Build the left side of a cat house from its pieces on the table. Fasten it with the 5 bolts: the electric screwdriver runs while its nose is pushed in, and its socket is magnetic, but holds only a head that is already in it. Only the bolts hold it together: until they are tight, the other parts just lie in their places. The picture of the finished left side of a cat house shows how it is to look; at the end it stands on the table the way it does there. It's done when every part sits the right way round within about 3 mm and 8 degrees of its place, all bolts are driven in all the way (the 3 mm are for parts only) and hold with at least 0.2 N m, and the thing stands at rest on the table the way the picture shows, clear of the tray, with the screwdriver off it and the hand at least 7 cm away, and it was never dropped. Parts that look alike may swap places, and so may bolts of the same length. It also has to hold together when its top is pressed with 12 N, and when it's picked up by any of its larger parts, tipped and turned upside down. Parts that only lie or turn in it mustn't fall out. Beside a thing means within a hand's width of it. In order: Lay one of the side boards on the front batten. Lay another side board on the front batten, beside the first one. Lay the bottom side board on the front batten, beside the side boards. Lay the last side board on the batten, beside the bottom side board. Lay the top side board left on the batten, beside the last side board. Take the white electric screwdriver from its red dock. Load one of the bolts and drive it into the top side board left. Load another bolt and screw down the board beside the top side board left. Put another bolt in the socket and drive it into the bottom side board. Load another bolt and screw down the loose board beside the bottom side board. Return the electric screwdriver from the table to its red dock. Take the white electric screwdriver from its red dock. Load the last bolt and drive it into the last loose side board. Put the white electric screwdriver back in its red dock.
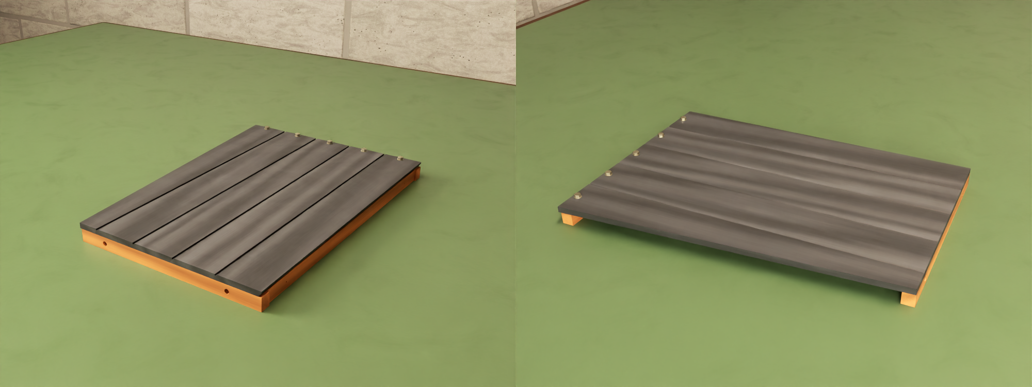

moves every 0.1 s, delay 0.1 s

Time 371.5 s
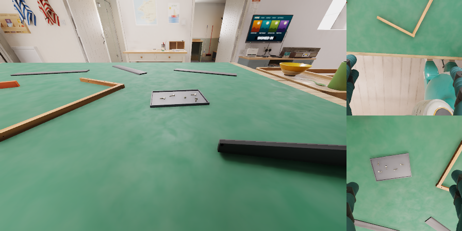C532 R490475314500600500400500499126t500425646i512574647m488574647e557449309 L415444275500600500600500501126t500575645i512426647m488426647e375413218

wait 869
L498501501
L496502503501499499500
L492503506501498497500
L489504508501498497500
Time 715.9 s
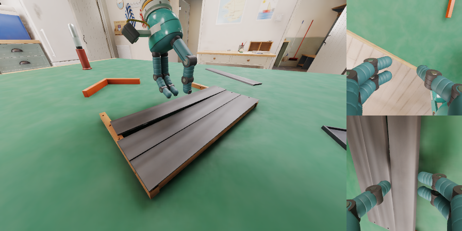C533 R505525313529590468439543567038t500472646i512527647m488527647e558463310 L402471301500600500600500506034t500526645i512475647m488475647e369437238

R503508497 L500500500
R503504496
R503501496
R503500497
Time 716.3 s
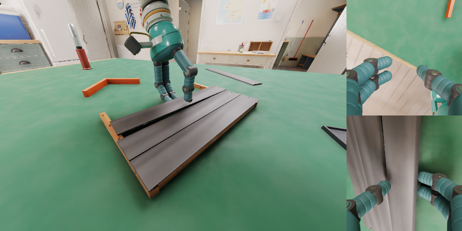C533 R506528312529590469439543567038t500472646i512527647m488527647e560464310 L402470301500600500600500506034t500526645i512475647m488475647e369437238

R503499497
R502499497
R501498498
R501497499
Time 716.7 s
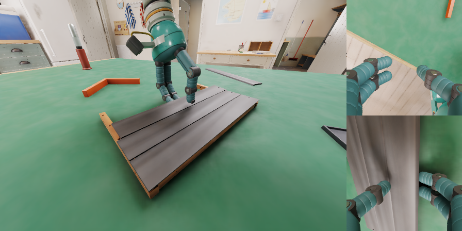C533 R507528311529591469439542567038t500472646i512527647m488527647e561464310 L402470301500600500600500506034t500526645i512475647m488475647e369437238

R500496500
R500495500t500502500i500499500m500499500
R499494501501500501500t500504499i500497499m500497499
R499494501502500502500
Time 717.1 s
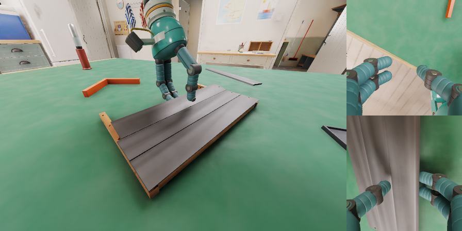C533 R507526311529591469439542567037t500473646i512527647m488527647e562463310 L402471301500600500600500506034t500526645i512475647m488475647e369437238

R500494500502500502500t500503499
R501494499502500501500i500498500m500498500
R502494498502500501500
R502494497502500502500t500501500
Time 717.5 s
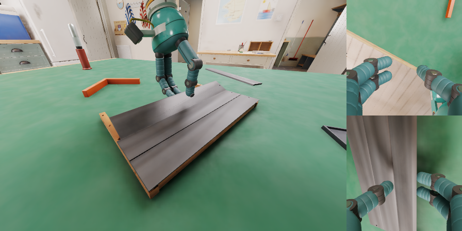C533 R507524311526592472438539568031t500476645i512524646m488524646e564461310 L402470301500600500600500506034t500526645i512475647m488475647e369437238

R503495497502500503500t500501500i500499500m500499500
R503497497503500503500t500501500i500499500m500499500
R504499495504500504500t500501500i500499500m500499500
R505501495505500504500t500501500i500499500m500499500
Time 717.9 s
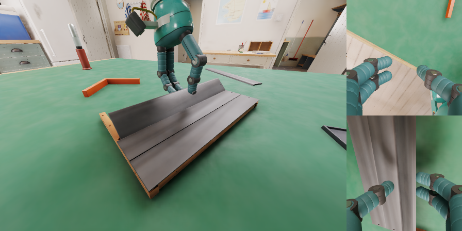C533 R508522310522594476436533570029t500477644i512523646m488523646e569460310 L402471301500600500600500506034t500526645i512475647m488475647e369437238

R505503495504501504500t500501500i500499500m500499500
R503505496503500503500t500501500i500499500m500499500
R502506497i500499500m500499500e506499499
R501506498501500501500t500501500i500499500m500499500
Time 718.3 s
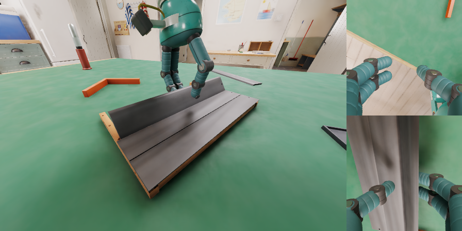C533 R510523308517597481435525571027t500478644i512522646m488522646e574460309 L402470301500600500600500506034t500526645i512475647m488475647e369437238

Ri500499500m500499500
R501501500t500501500i500499500m500499500
Ri500499500m500499500
Rt500501500i500499500m500499500
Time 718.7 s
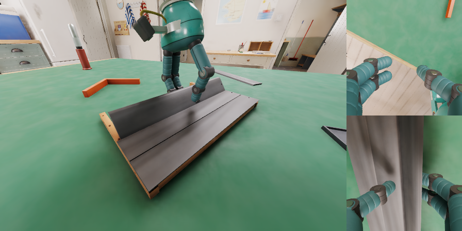C533 R510525307516597482435525572025t500479644i512521646m488521646e574460309 L402471301500600500600500506034t500526645i512475647m488475647e369437238

Ri500499500m500499500
Ri500499500m500499500
Rt500501500i500499500m500499500
Ri500499500m500499500
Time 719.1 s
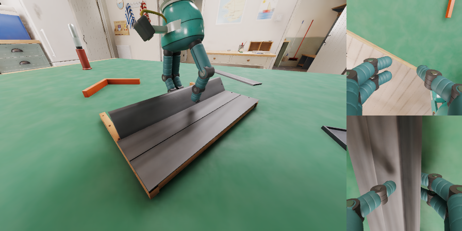C533 R510525307516597482435525572024t500480644i512521646m488521646e574460309 L402471301500600500600500506034t500526645i512475647m488475647e369437238

Ri500499500m500499500
Ri500499500m500499500
Rt500501500i500499500m500499500
Ri500499500m500499500
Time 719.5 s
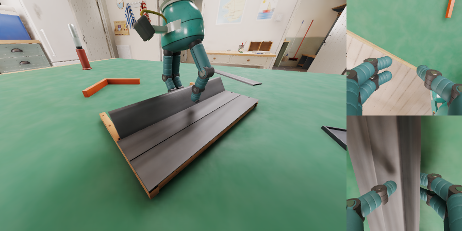C533 R510525307516597482435525572022t500481644i512520646m488520646e574460309 L402471301500600500600500506034t500526645i512475647m488475647e369437238

Ri500499500m500499500
Ri500499500m500499500
Rt500501500i500499500m500499500
Ri500499500m500499500
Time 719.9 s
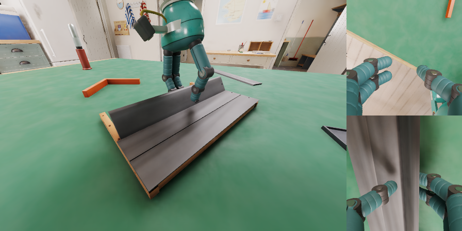C533 R510525307516597482435525572021t500481644i512519646m488519646e574460309 L402471301500600500600500506034t500526645i512475647m488475647e369437238

Ri500499500m500499500
Ri500499500m500499500
Ri500499500m500499500
Rt500501500i500499500m500499500
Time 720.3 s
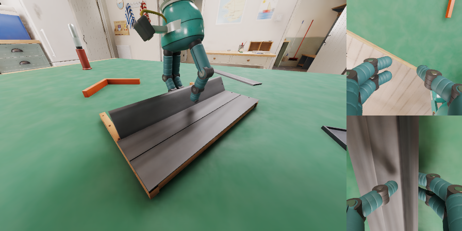C533 R510525307516597482435525572019t500482644i512518646m488518646e574460309 L402471301500600500600500506034t500526645i512475647m488475647e369437238

hold
Ri500499500m500499500
Ri500499500m500499500
hold
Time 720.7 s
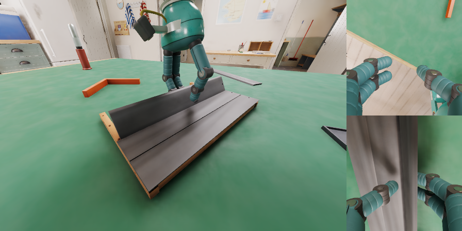C533 R510525307516597482435525572018t500483644i512518646m488518646e574460309 L402471301500600500600500506034t500526645i512475647m488475647e369437238

Rt500501500i500499500m500499500
Ri500499500
Rm500499500
Ri500499500m500499500
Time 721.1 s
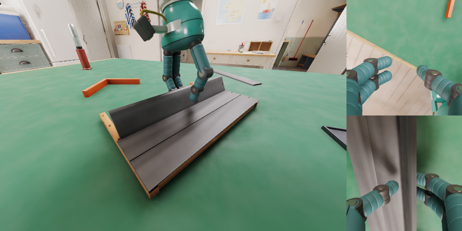C533 R510525307516597482435525572016t500484644i512517646m488517646e574460309 L402471301500600500600500506034t500526645i512475647m488475647e369437238

Ri500499500m500499500
Rt500501500m500499500
Ri500499500
Rm500499500
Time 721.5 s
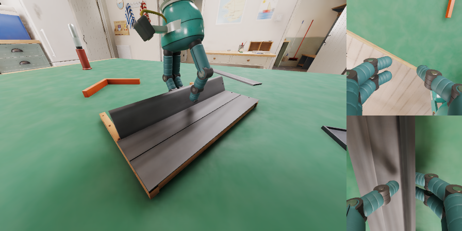C533 R510525307516597482435525572015t500484644i512516646m488516646e574460309 L402471301500600500600500506034t500526645i512475647m488475647e369437238

Ri500499500m500499500
Ri500499500m500499500
Rt500501500i500499500m500499500
Ri500499500
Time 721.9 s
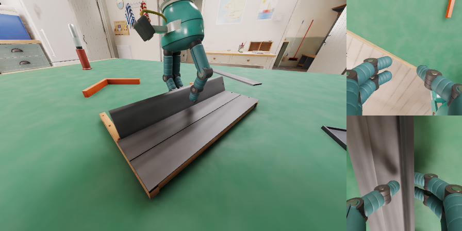C533 R510525307516597482435525572014t500485644i512516646m488515646e574460309 L402471301500600500600500506034t500526645i512475647m488475647e369437238

Rm500499500
Rt500501500i500499500m500499500
Ri500499500m500499500
Ri500499500m500499500
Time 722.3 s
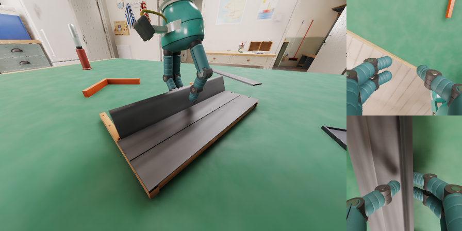C533 R510525307516597482435525572012t500486644i512515646m488515646e574460309 L402471301500600500600500506034t500526645i512475647m488475647e369437238

Rt500498501i500500501m500500501
hold
hold
hold
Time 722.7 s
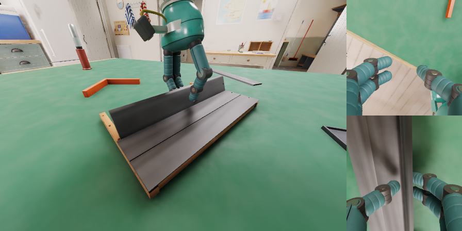C533 R510525307516597482435525572013t500485645i512515647m488515647e574460309 L402471301500600500600500506034t500526645i512475647m488475647e369437238

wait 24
Ri500498499m500498499
R499500501t500503499i500496499m500496499
R498501502
R498501502
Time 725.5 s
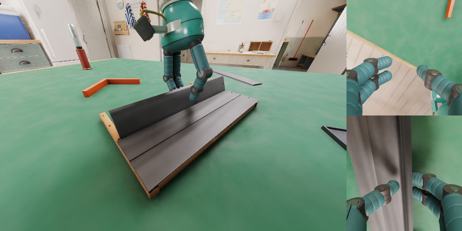C533 R510525308516597482435525572010t500485645i512513646m488513646e574460309 L402471301500600500600500506034t500526645i512475647m488475647e369437238

hold
R499500500t500501500i500499500m500499500
Rt500501500
hold
Rt500501500i500499500m500499500
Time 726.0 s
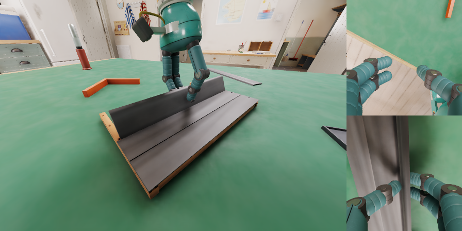C533 R509525308517597482435525572006t500488644i512511646m488511646e573461309 L402471301500600500600500506034t500526645i512475647m488475647e369437238

hold
Rt500501500
Ri500499500m500499500
Rt500501500
Rt500502499i500497499m500497499
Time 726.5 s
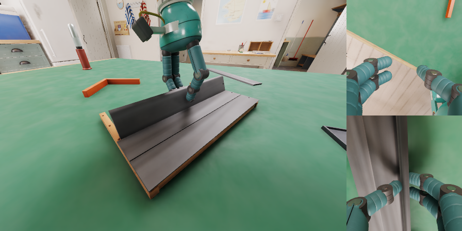C533 R509525308516597482435525572005t500489644i512510646m488510646e573460309 L402471301500600500600500506034t500526645i512475647m488475647e369437238

Rt500507497i500494497m500494497
Rt500512495i500490496m500490496
Rt500513494i500490496m500490496
hold
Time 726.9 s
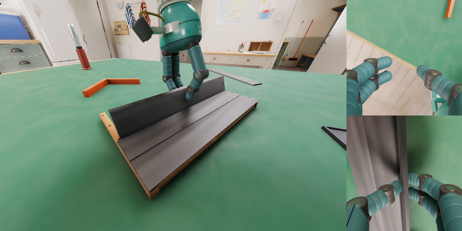C533 R509525308516597482435525572000t500491644i512508645m488508645e573461309 L402471301500600500600500506034t500526645i512475647m488475647e369437238

R499496500i500490496m500490496
R498492499
R498491498
R499493498
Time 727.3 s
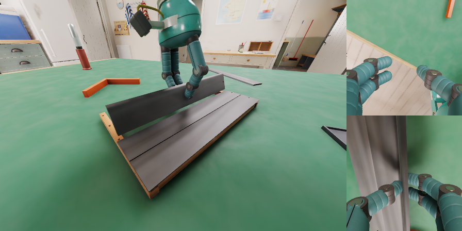C533 R509522308516597482435524572000t500491644i512508645m488508646e573459309 L402471301500600500600500506034t500526645i512475647m488475647e369437238

R500495499
R500498500
hold
hold
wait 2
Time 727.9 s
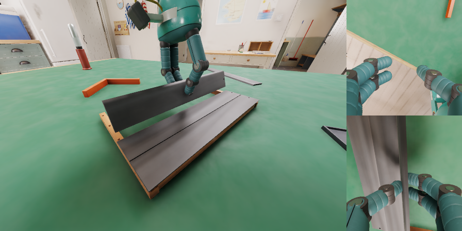C533 R509521308516597482435525572000t500491644i512508645m488508646e573459309 L402471301500600500600500506034t500526645i512475647m488475647e369437238

hold
hold
hold
hold
hold
hold
hold
hold
hold
hold
hold
hold
hold
hold
hold
hold
hold
hold
hold
hold
hold
hold
hold
hold
hold
hold
hold
hold
hold
hold
hold
hold
hold
hold
hold
hold
hold
hold
hold
hold
hold
hold
hold
hold
hold
hold
hold
hold
hold
hold
hold
hold
hold
Rt500512494
hold
hold
hold
hold
hold
hold
hold
hold
hold
hold
hold
hold
hold
hold
hold
hold
hold
hold
Ri500491496
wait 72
Ri500491497
hold
hold
Ri500491496
hold
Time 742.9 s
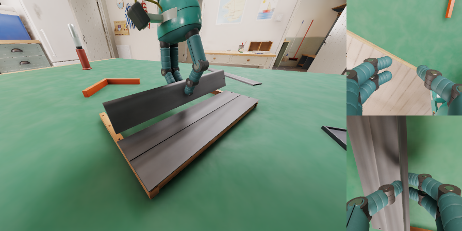C533 R509521308516597482435525572000t500491644i512508646m488508646e573459309 L402471301500600500600500506034t500526645i512475647m488475647e369437238

hold
hold
hold
hold
hold
hold
hold
hold
hold
hold
hold
hold
hold
hold
hold
hold
Ri500491496
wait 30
Rm500491496
Ri500490495
hold
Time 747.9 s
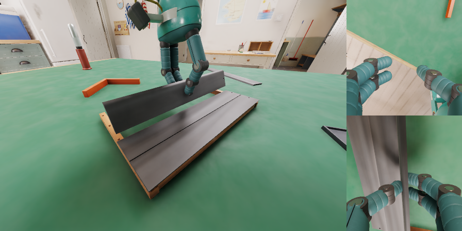C533 R509521308516597482435525572000t500491644i512508646m488508646e573459309 L402471301500600500600500506034t500526645i512475647m488475647e369437238

hold
Ri500491496
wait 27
R499501499498500498500
R498502499496501496500
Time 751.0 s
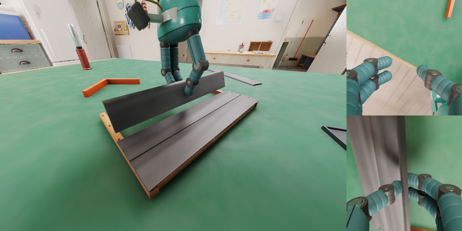C533 R509521307517597481435525572000t500491644i512508645m488508646e572459309 L402471301500600500600500506034t500526645i512475647m488475647e369437238

R498502499494501496500
R499502499494500496500
R500502499496500497500
R500501499498500498500
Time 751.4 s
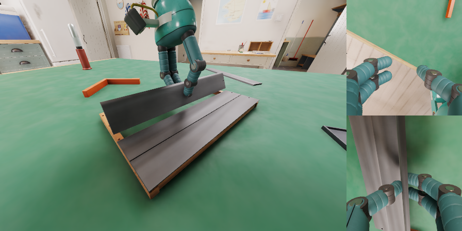C533 R508522307523594474437535570000t500491644i512508645m488508646e568460310 L402471301500600500600500506034t500526645i512475647m488475647e369437238

hold
hold
hold
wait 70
R500502501
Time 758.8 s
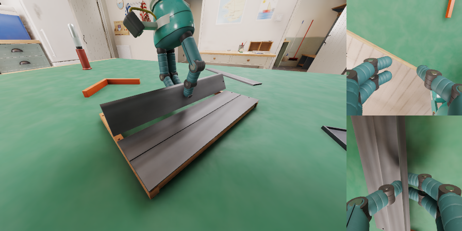C533 R508522307524593473437536569000t500491644i512508645m488508646e568461310 L402471301500600500600500506034t500526645i512475647m488475647e369437238

R501504501501500499500
R501505501
R500504501
hold
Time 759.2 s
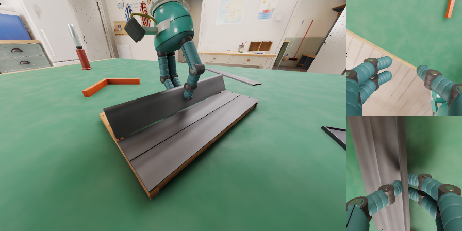C533 R508524307524593474438536570000t500491644i512508645m488508646e567461310 L402471301500600500600500506034t500526645i512475647m488475647e369437238

R500501500
R500501500498500497500
R499501501494500494500
R498502502492500493500i500492496m500491496e480500501
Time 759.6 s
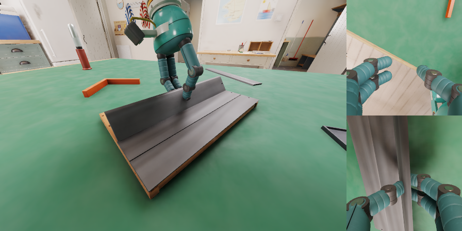C533 R508524307528591470439541568000t500496641i512506645m488507645e564462310 L402471301500600500600500506034t500526645i512475647m488475647e369437238

R498503502491500493500t500507497e478495501
R498502502491500492500e476493500
R498503502492500492500i500492497m500492497e475495499
R498501502495500495500t500503499i500496499m500496499e482495498
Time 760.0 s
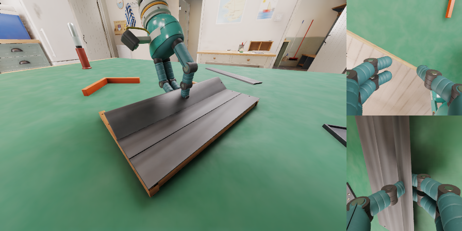C532 R509527310538582458447557563000t500496642i512507645m488507645e556461311 L403472305500600500600500504034t500526645i512475647m488475647e369439243

R499499502498500499500t500500499i500499500m500499500e493493499
R500498502501500502500t500499500i500501500m500501500
R499497502502500503500t500500499i500499499m500499499
R498494503503500503500i500500499m500500499
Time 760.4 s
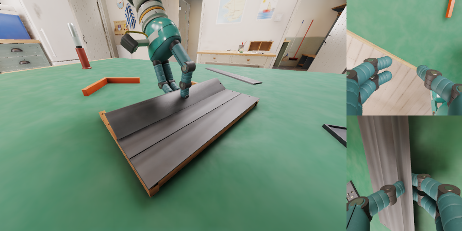C533 R507524309538583458445556561000t500494642i512507645m488508646e553457309 L402470301500600500600500506034t500526645i512475647m488475647e369437238

R497495503503500502500
R497494503503500503500t500495500i500505499m500505499
R497494503504500503500t500497500i500503499m500502499
R498497503503500502500t500491502i500508501m500508500
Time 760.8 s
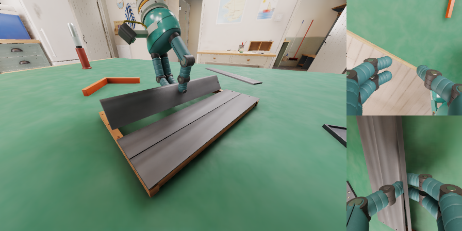C533 R506522310534586462443551564002t500491641i512510644m488511645e555454309 L402470301500600500600500506034t500526645i512475647m488475647e369437238

R498502502502500502500t500494503i500505502m500505502
R498505502502500502500t500491503i500507502m500507502
R499505501502500502500t500495502i500504501m500503501
R499504501502500502500t500493501i500506500m500505500
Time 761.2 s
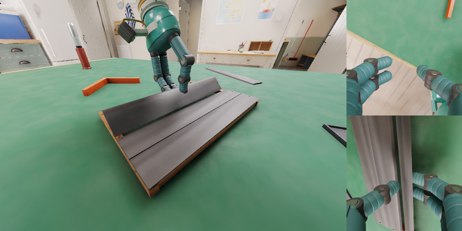C533 R505523311532588465441547566017t500483645i512517646m488517647e556455310 L402470301500600500600500506034t500526645i512475647m488475647e369437238

R499504501503500502500t500498501i500502500m500501500
R499504500503500503500t500494500i500505500m500505500
R500505500503500503500t500498500i500501500m500502500
R500505500504500503500t500494500i500505500m500506500
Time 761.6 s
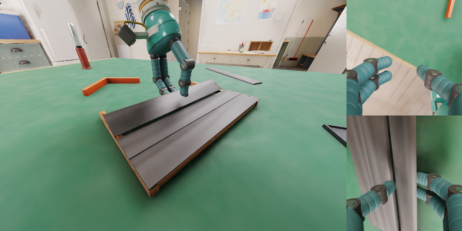C533 R504525311528591469439542567027t500477645i512521646m488521647e558455310 L402470301500600500600500506034t500526645i512475647m488475647e369437238

R500505500504500503500i500504500
R501503499e505496500
R502501498501500501500 Le500499500
R502499497
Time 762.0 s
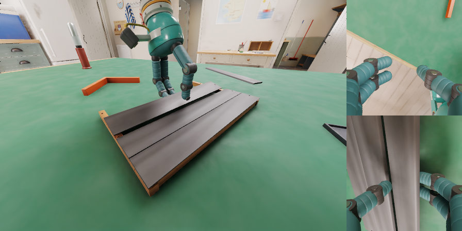C532 R506528313525593472439538570035t500473645i512525646m488526647e562455311 L403472305500600500600500504034t500526645i512475647m488475647e369439243

R502499498
R502501498
hold
hold
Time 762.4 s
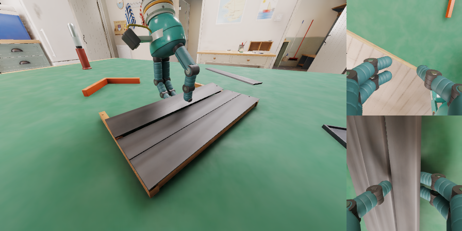C533 R505526310525593473438537569035t500473645i512526646m488526647e561453310 L402470301500600500600500506034t500526645i512475647m488475647e369437238

hold
hold
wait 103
R501499499
R502498499
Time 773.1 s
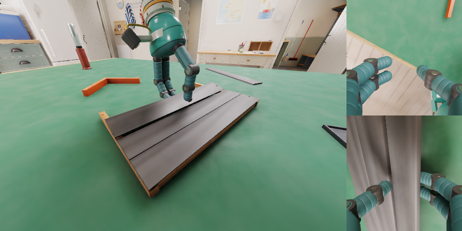C533 R505526310525593473438537569035t500473645i512526646m488526647e561453310 L402470301500600500600500506034t500526645i512475647m488475647e369437238

R502496499
R501496498
R501496498
R502496498
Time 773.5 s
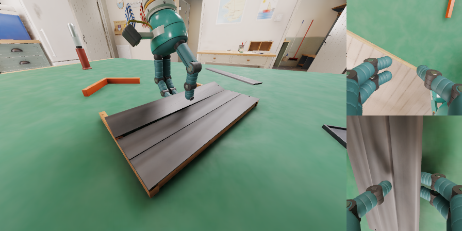C533 R506525309525593473438537569035t500473645i512526646m488526647e562452309 L402470301500600500600500506034t500526645i512475647m488475647e369437238

R502495498
R502495498
R501495498
R501496498
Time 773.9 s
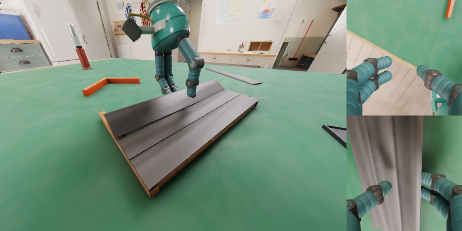C533 R507523309525593473438537569035t500473645i512526646m488526647e563451309 L402470301500600500600500506034t500526645i512475647m488475647e369437238

R502496498
R502496498
hold
hold
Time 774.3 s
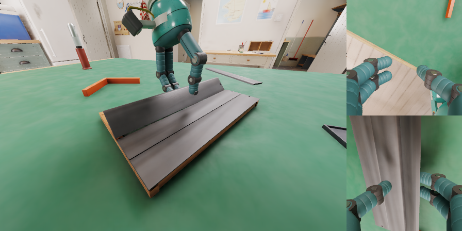C533 R508521308525593473438537569035t500473645i512526646m488526647e564450309 L402470301500600500600500506034t500526645i512475647m488475647e369437238

hold
hold
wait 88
Rt500501500i500499500m500498500
Rt500502500
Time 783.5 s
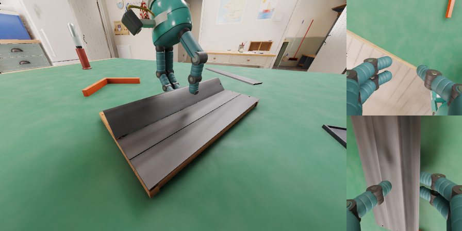C533 R508521308525593473438537569035t500473645i512526646m488526647e564450309 L402470301500600500600500506034t500526645i512475647m488475647e369437238

R501501499t500503499i500498499m500497499
R501502499501500501500t500503499i500497499
R501503500
R500502500501500502500i500498500
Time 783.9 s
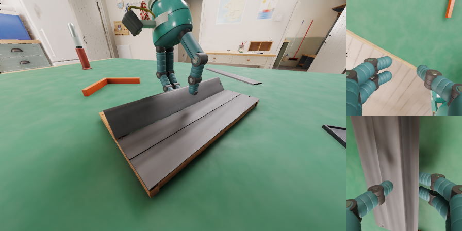C533 R508522308525593473438536569030t500476644i512523646m488523646e565450309 L402470301500600500600500506034t500526645i512475647m488475647e369437238

R499502500502500502500t500501500m500499500
R499502501
R500502501502500501500m500499500
R499501501t500501500m500499500
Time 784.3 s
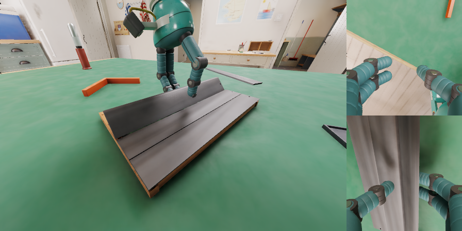C533 R508523308523594475437534570028t500477644i512522646m488522646e566450309 L402470301500600500600500506034t500526645i512475647m488475647e369437238

R499501501i500499500
hold
Rm500499500
hold
